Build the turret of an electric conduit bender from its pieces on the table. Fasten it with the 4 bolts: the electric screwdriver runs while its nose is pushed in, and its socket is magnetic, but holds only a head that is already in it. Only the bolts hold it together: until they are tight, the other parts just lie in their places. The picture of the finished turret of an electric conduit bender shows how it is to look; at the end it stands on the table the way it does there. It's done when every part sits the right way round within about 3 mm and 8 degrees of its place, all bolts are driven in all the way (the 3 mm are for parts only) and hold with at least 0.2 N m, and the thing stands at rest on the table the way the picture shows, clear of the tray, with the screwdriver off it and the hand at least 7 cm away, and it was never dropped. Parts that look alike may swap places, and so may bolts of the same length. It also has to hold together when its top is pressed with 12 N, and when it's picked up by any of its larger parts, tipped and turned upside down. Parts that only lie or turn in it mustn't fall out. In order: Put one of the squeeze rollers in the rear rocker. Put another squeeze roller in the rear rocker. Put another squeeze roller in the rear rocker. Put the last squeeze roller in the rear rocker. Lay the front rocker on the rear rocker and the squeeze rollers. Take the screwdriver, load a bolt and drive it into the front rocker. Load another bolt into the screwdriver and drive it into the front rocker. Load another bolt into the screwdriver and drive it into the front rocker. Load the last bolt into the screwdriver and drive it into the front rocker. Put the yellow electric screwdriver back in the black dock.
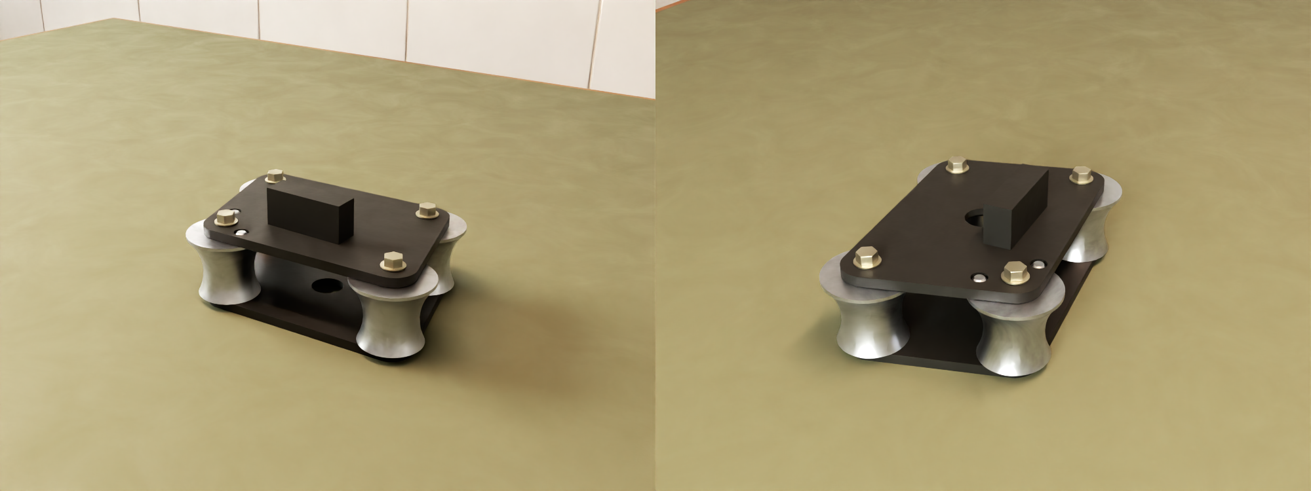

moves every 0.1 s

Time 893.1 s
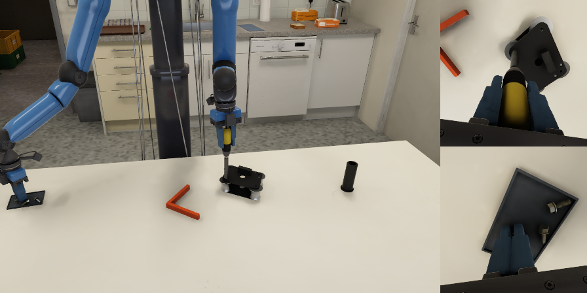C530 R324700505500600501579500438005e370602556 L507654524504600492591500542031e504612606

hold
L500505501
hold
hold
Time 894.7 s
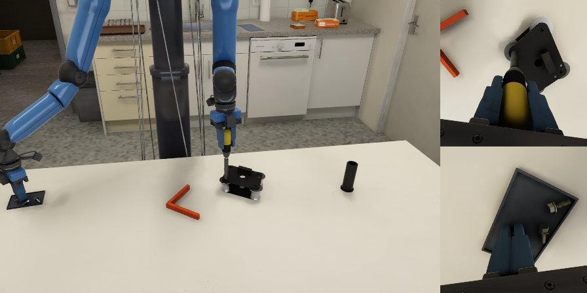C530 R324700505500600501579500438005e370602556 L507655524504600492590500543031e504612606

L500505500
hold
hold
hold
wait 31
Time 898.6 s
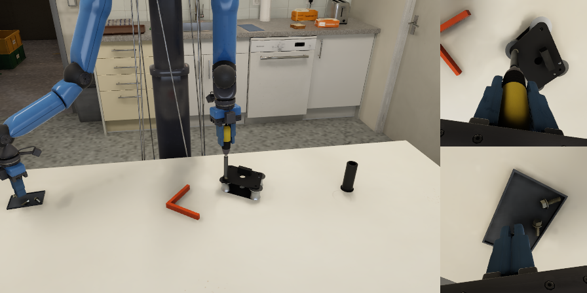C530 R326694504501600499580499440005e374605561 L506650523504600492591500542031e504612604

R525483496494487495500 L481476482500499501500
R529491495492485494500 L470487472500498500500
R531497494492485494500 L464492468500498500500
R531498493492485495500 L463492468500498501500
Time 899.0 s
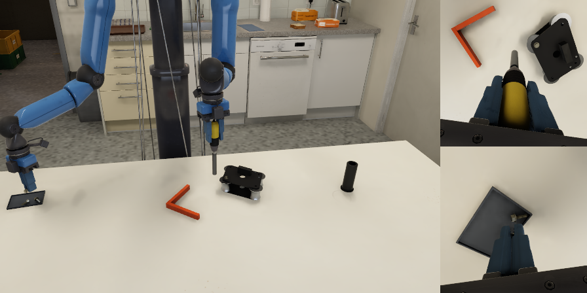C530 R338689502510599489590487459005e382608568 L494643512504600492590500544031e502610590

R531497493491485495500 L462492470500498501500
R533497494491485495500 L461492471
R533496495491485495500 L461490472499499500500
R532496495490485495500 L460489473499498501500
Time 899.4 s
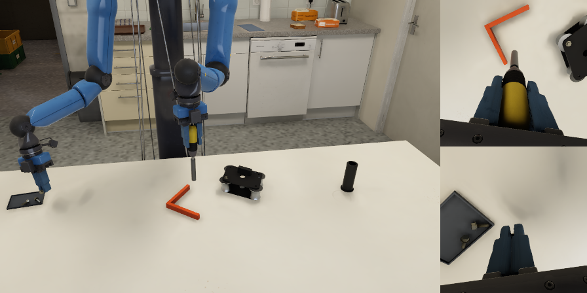C530 R353687499521596480596476484005e387610573 L477639498504600493589500546031e495606575

R533496495490485495500 L459488474500498501500
R533496494490486495500 L458488476
R534496494490486495500 L460487478499499500500
R534495494489486496500 L463487482499498500500
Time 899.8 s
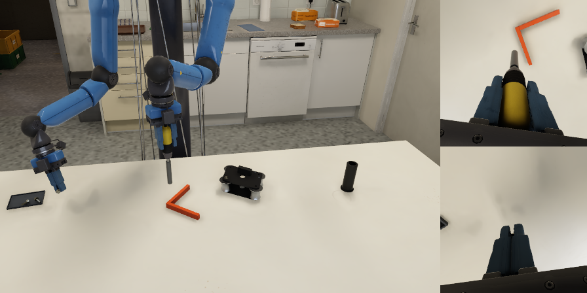C530 R368685497533590472594469510005e392611578 L459634487504600493587500549031e486598561

R535495495489486496500 L471489487
R535494495488487496500 L481492491
R536494495488487496500 L490495496500500501500
R537494495488487496500
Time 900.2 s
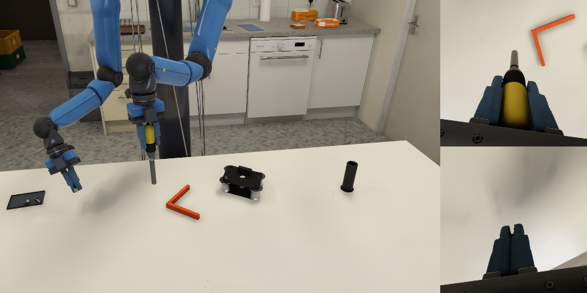C530 R384683495545582465588467535005e395611582 L449631482504600493587500550031e480593556

R537494495488487496500
R538494494487488496500 L501500500
R539495495487488496500
R539494495487488496500
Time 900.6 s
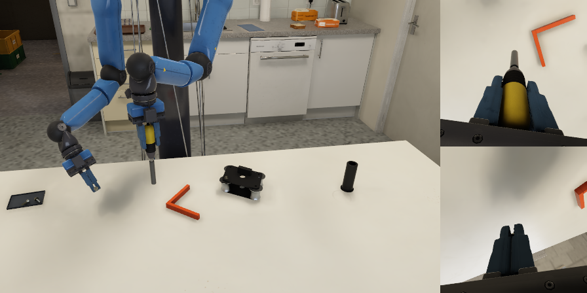C530 R401681492557572460577471557005e397612586 L450631482504600493587501550031e481593556

R539493495486489496500
R541493495486489496500
R542493494486489496500
R543493494485490496500
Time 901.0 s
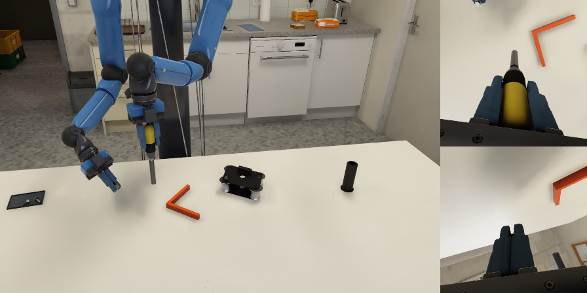C530 R419678490568559457564481574005e398612587 L450631482504600493587501550031e480593556

R544493494485491496500
R544493494485491496500
R541493492486493497500
R538494491489495498500
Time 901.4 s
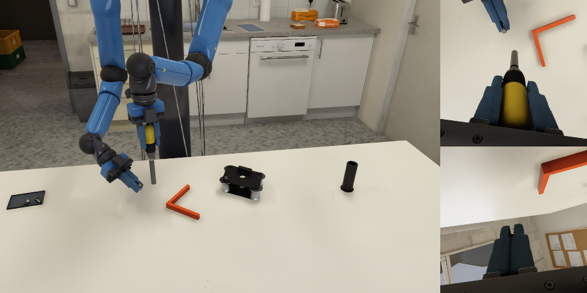C530 R439675487576545454553496585005e397612585 L450631482504600493587501550031e480593556

R530495490494497498500
R520498491
R511500494
hold
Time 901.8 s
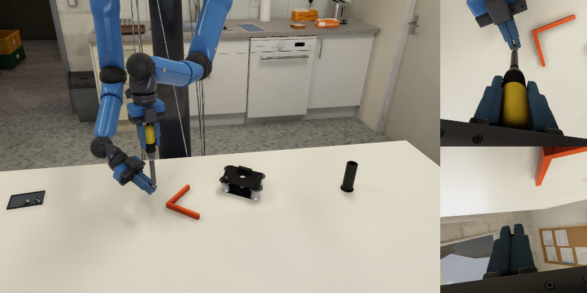C530 R449674483578541454551500586005e398611581 L450631482504600493587501550031e481593556

hold
R499499501
hold
hold
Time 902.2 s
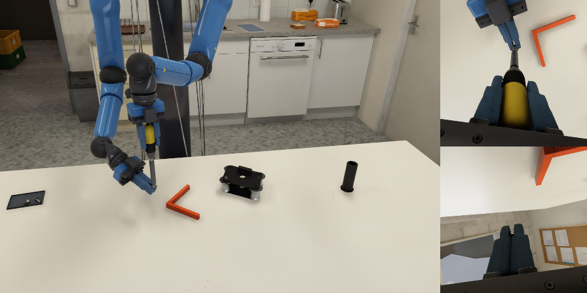C530 R448674483578541454551500586005e398611581 L450631482504600493587501550031e481593556

hold
hold
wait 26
R501497498
R502495496
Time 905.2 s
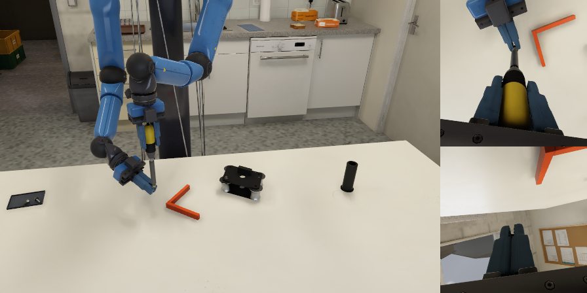C530 R449673482578541454551500586005e398611581 L450631482504600493587501550031e481593556

R501495497
R501496499
R500496500
R500497501
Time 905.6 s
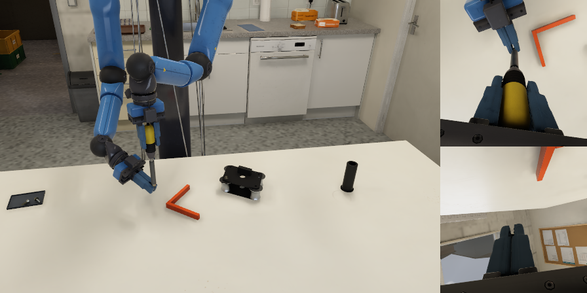C530 R449671482578542454551500586005e398611581 L450631482504600493587500550031e481593556

R499498501 L500499501500503500500
L500499501499508500500
R500499501498499498500 L500499500499512500500
R501499500497500496500 L500499500500515500500
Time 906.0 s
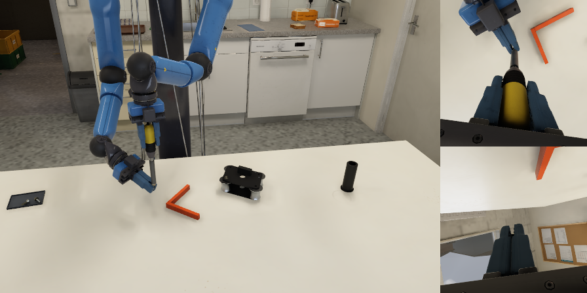C530 R449671482580539454550500586005e398611581 L450631482503600492593500537031e481594556

R501499499497500495500 L500499500500517500500
R501500499497500495500 L500499500499518500500
R500500500498500496500 L500499500500518500500
L500499500500517500500
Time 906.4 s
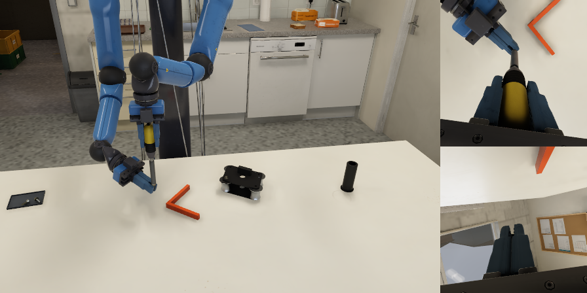C530 R449671482582532452551500586005e398611579 L450631482500600492599501510031e482594556

L500499500500517499500
L500499501500518499500
L500499501499518499500
L500499501500518499500
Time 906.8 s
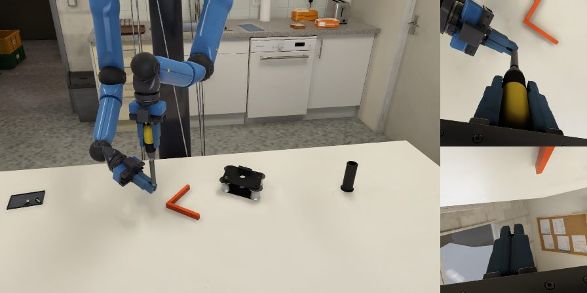C530 R449671482582532452551500586005e398611579 L450631482498600491598501483031e482595557

L500499500500517499500
R500499500 L501499500500517500500
L501499501500518500500
L500499501500518499500
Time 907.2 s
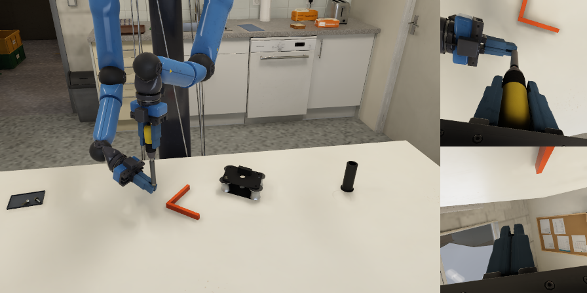C530 R449671482582532452550500586005e398611579 L450631482495600492590501456031e483595557

L500499501500517499500
L500499501500517499500
L500499501500517499500
L500499500500516500500
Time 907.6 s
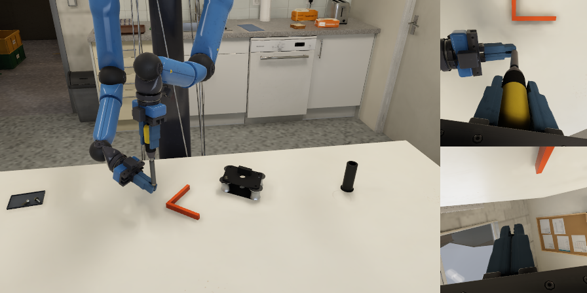C530 R449671482582532452550500586005e398611579 L450631482494600493575500434031e483595556

L500499500500512500500
L500499501500507499500
R501499500498500498500 L500499501500498499500
R501499500497500495500 L501499500500491500500
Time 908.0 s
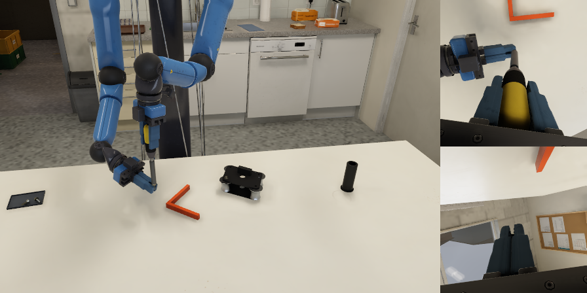C530 R450671481582530452551500586005e398611578 L450631482494600494572500431031e483594556

R501499500497500494500 L500499500500493500500
R501499500497500495500
R500499500498500497500
R500500500499500499500 L501499500500499500500
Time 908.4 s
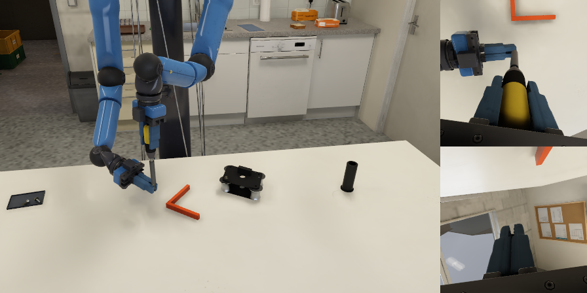C530 R450671481584522451550499586005e398611575 L450631482494600494575500434031e483594556

hold
R500500501
L500498501
hold
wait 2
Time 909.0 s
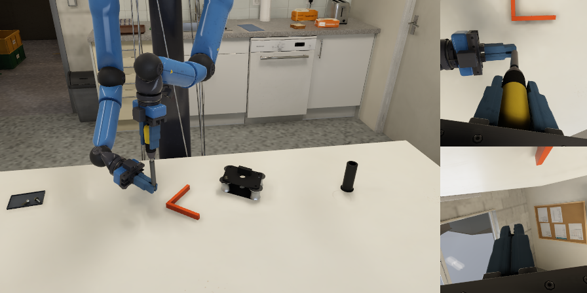C530 R450671481584522451550500586005e398611575 L450631482494600494576500435031e483595556

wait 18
R500499500
R500499500500500500515
hold
hold
hold
hold
hold
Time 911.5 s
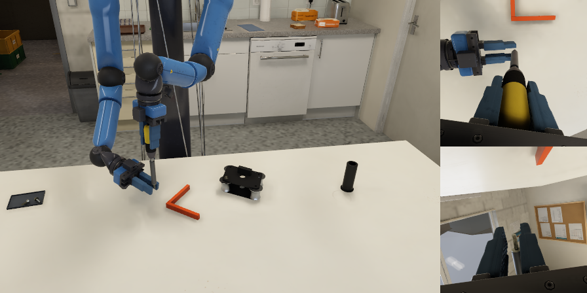C530 R450671481584522451550500586020e398611575 L450631482494600494576500435031e483594556

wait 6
R500499501
R494497504
R486496509500500500506
R475497512501500503500
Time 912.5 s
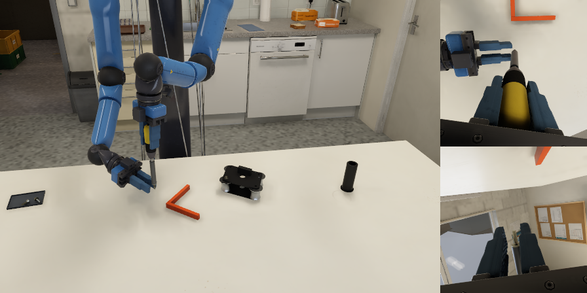C530 R447670483584522451550500586020e398611578 L450631482494600494576500435031e483594556

R466499513503500506500
R461503511506500509500 L507500503500499500500
R458509508508500513500 L517502505500497500500
R457512507509500515500 L529504508499495500500
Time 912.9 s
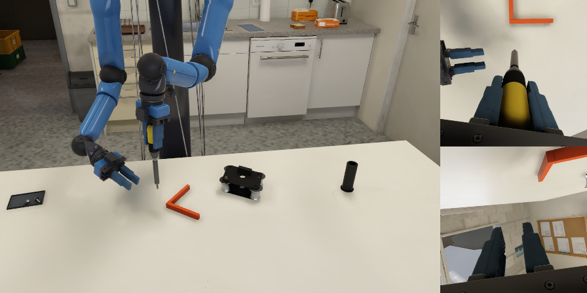C530 R430671488580538453550500586026e397612584 L453632483494600493577500436031e485596558

R457512507510500516500 L539505511499494500500
R457511507509500516500 L545506515500492500500
R456510507509500516500 L547506518500491500500
R454511507510500516500 L547506519499492500500
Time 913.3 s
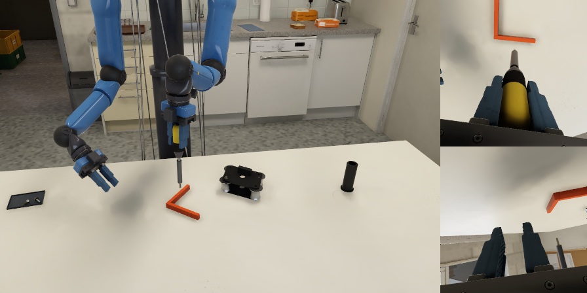C530 R410677491568562460550500586026e397612584 L473635489495599492584500446031e494603567

R454511507510499516500 L546505520499492500500
R454511507509499516500 L546505521499491500500
R454511506509500516500 L545506522499491499500
R454511507510500516500 L544505524500491499500
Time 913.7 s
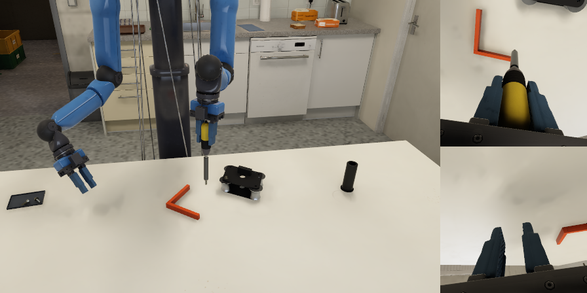C530 R390682494551581470550500587026e394611580 L493637499496599489590499457031e502608580

R454510507509500516500 L544503525500491499500
R454510507509500516500 L543503527499491499500
R454509507510499516500 L542503529499491500500
R454509507510499516500 L541502530499491500500
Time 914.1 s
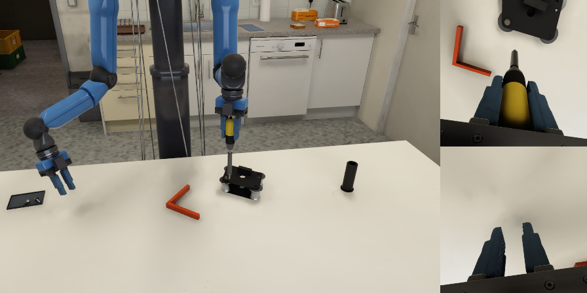C530 R369686497530594483549500587026e390610574 L512639511497599487596499470031e505611592

R455509507509500516500 L540502531499491499500
R456508507509500515500 L539502532500490498500
R457507507509500515500 L537502533500490499500
R464505505507499512500 L533506528501492500500
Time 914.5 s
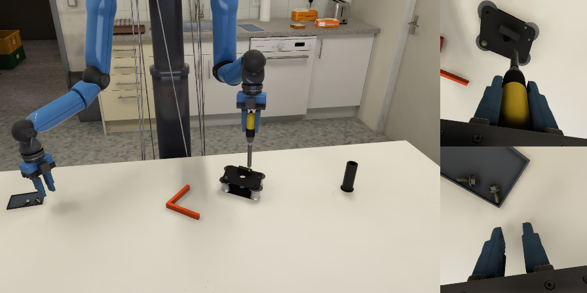C530 R350690500508600496550500587026e385609568 L529640526500599486599498485031e504612604

R475503503505499509500 L528511520503493500500
R486502501 L518515509504495500500
R495500500501500502500 L509516499504498501500
L503510496503500501500
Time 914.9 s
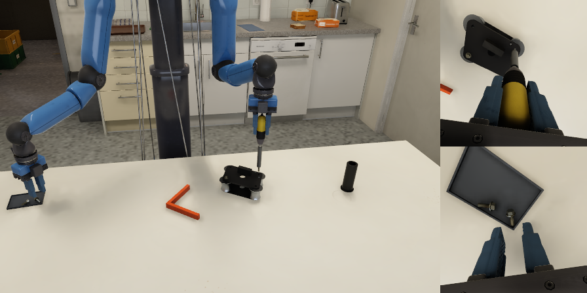C530 R342691501500600500549500587026e383608565 L537647531499600491600500492031e504612605

L501502498
L500499500
hold
hold
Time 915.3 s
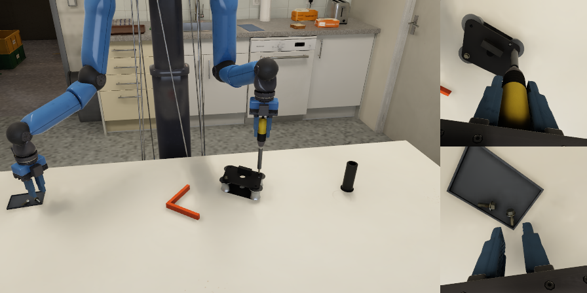C530 R342691501500600501549500587026e384608565 L538647530499600492600500492031e505612604

hold
hold
hold
R500500500
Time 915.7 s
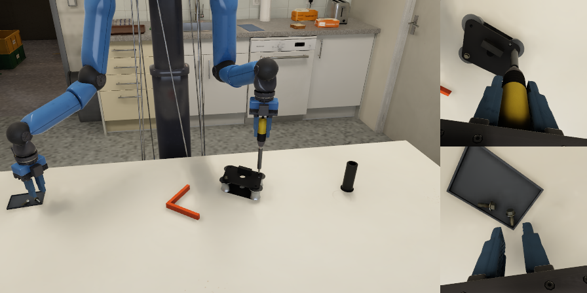C530 R343691501500600501549500587026e384608565 L538647530499600492600500492031e505612604

hold
hold
hold
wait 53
R500503500500501500487
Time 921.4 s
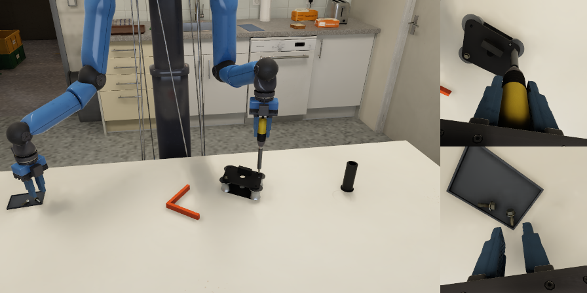C530 R343691501500600501549500587026e383608565 L538647530499600492600500492031e505612604

R499509500500502500500 L500501501
R499512500500503500500 L500502501
R499512499499503500500 L500502500
R499510499 L500502500
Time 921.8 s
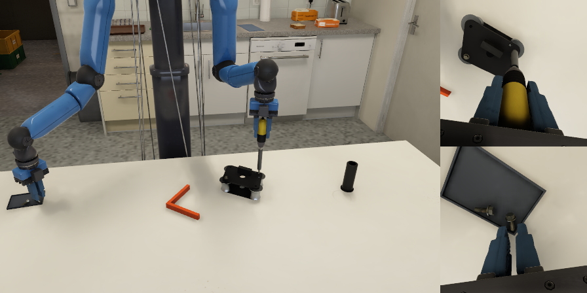C530 R342696500500600500552500585013e382607563 L538649531499600492600500492031e504612604

R499508500500501500500 L500502500
R500507500 L500502500
R500506500
R500504500
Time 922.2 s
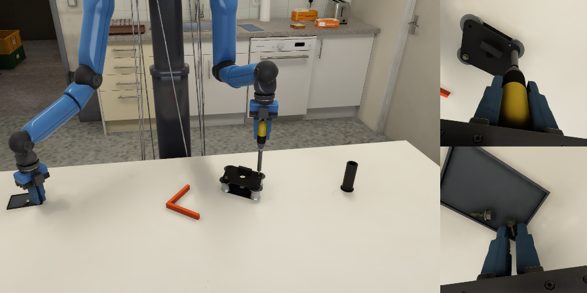C530 R342699500500600500553500585013e381606561 L538650530499600492600500492031e504612604

hold
R500501501500500500487
hold
hold
hold
